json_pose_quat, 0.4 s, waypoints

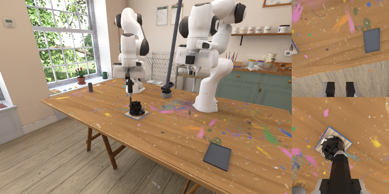R 484 -29 1004, -1 0 -100, 55 -83 0, 30. L 451 345 1110, 0 0 -100, 25 97 0, 16. Camera 1137 532 1252, -77 -52 -37, -56 83 0
{"right": {"position": [0.484, -0.029, 1.004], "rotation": [0.001, 0.957, 0.289, -0.004], "gripper": 0.030}, "left": {"position": [0.451, 0.345, 1.110], "rotation": [0.001, 0.124, 0.992, -0.001], "gripper": 0.016}}

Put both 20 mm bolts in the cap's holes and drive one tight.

{"right": {"position": [0.484, -0.030, 1.000], "gripper": 0.000}}
